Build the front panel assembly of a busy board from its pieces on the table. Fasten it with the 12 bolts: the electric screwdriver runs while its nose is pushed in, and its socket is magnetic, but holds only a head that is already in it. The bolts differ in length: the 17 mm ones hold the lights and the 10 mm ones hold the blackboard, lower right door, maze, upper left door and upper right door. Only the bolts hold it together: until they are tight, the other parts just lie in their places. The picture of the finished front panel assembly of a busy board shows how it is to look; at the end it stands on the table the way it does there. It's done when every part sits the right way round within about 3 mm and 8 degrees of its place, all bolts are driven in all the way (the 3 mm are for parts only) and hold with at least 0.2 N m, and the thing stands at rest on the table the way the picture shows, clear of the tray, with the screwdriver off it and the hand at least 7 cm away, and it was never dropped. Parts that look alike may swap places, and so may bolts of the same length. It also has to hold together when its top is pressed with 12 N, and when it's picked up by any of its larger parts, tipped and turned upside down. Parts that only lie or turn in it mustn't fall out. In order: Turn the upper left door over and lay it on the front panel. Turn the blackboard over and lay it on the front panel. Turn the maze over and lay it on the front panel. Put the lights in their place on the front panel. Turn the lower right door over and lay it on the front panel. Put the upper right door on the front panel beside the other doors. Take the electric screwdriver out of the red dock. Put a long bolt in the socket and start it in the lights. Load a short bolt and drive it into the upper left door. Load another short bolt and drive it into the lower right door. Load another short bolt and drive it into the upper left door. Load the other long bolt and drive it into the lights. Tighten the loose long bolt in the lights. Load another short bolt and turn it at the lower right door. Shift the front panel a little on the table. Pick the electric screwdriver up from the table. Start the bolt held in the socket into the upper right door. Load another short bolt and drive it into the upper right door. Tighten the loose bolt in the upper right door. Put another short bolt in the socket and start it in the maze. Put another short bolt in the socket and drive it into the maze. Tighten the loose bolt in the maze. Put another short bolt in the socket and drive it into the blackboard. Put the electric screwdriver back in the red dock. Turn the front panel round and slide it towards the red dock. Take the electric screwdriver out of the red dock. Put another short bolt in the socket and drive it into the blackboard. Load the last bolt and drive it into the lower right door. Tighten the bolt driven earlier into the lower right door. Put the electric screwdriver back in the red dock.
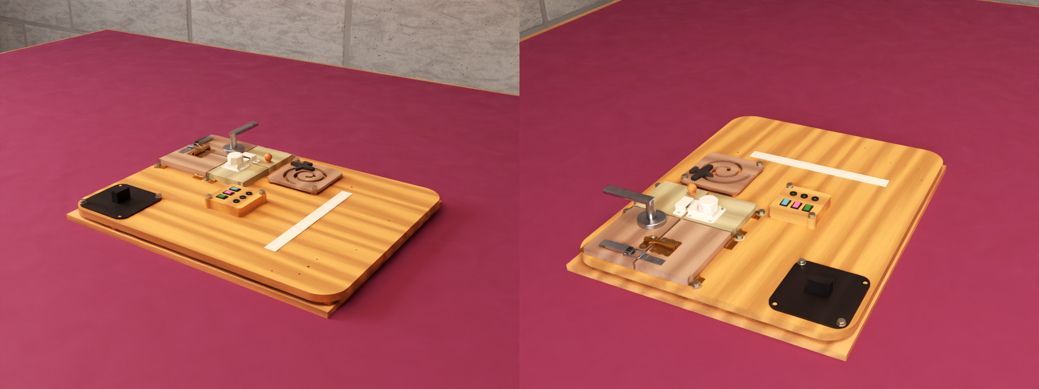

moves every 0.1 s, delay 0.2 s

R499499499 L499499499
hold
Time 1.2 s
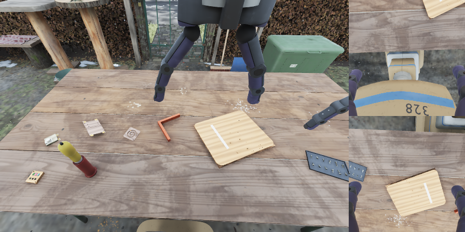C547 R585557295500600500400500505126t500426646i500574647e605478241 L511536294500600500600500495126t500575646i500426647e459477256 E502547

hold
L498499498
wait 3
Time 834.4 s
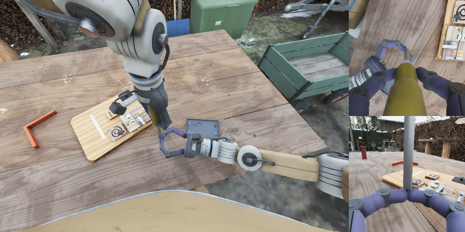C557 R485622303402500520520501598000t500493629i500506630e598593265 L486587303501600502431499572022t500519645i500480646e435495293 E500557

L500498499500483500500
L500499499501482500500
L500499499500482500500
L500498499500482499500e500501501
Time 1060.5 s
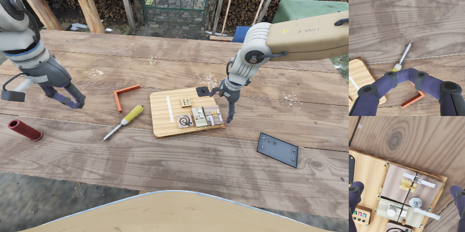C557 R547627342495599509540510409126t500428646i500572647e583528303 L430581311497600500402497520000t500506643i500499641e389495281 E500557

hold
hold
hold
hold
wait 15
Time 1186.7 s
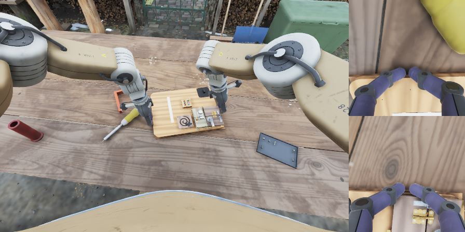C557 R552637348531595504517499401006t500489646i500511647e549545301 L473641335513599502484500599004t500511645i500491646e429538306 E500557

hold
R501499497
hold
hold
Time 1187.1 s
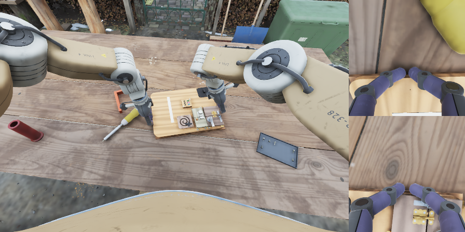C557 R552637348537593506517499401006t500489646i500511647e546547300 L473641336513599502484500599004t500511645i500491646e429538306 E500557

hold
hold
hold
hold
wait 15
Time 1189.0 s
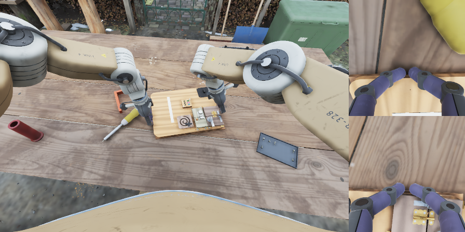C557 R552637348537593506517499401006t500489646i500511647e546547300 L473641336513599502484500599004t500511645i500491646e429538306 E500557

hold
hold
hold
hold
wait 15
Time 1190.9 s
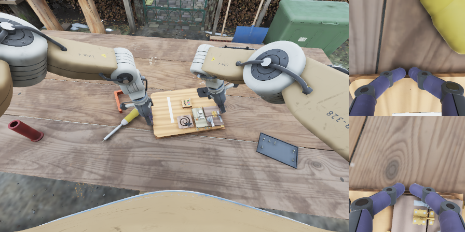C557 R552637348537593506517499401006t500489646i500511647e546547300 L473641336513599502484500599004t500511645i500491646e429538306 E500557

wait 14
R502498496
R501499495
hold
R500499496
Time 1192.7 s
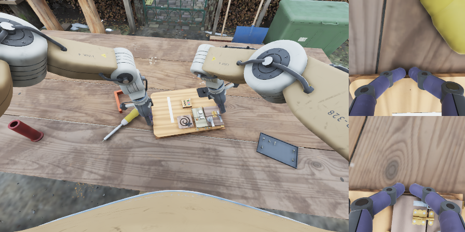C557 R552637348537593506517499401006t500489646i500511647e546547301 L473641336513599502484500599004t500511645i500491646e429538306 E500557

hold
hold
hold
Rt500499500
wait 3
R500498497
R498498497 L502498499
L503498499
R497499496 L503498499
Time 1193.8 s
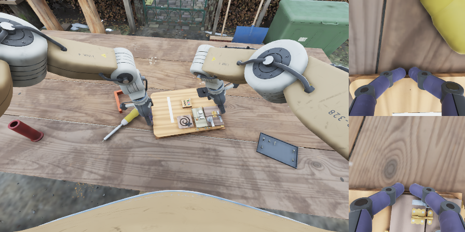C557 R551637348537593506517499401007t500488646i500511647e546546301 L473641336513599502484500599004t500511645i500491646e429538306 E500557

R496499496t500500499 L504498499
R496499496
R496499496t500501500 L504498499
hold
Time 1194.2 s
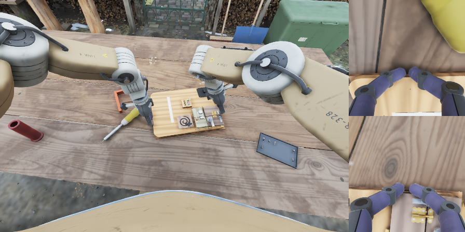C557 R551637348537593506516499401007t500488646i500511647e545547300 L473641336512599502484500599004t500511645i500491646e429538306 E500557

Ri500499500
hold
hold
hold
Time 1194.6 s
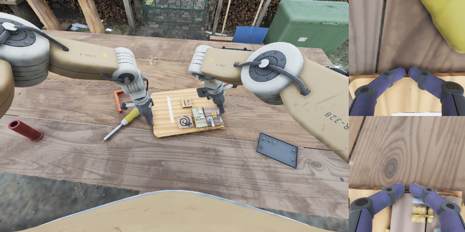C557 R551637348538593506516499401006t500488646i500511647e545547300 L473641336512599502484500599003t500511645i500491646e429538306 E500557

hold
hold
hold
hold
Rt500500499
hold
Ri500500499
hold
Rt500501500
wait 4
Ri500500501
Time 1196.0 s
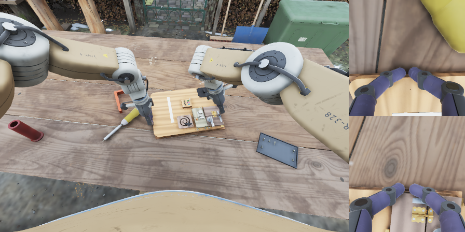C557 R551637348538592506516499401006t500488646i500511646e545547300 L473641336512599502484500599003t500511645i500491646e429538306 E500557

hold
hold
hold
hold
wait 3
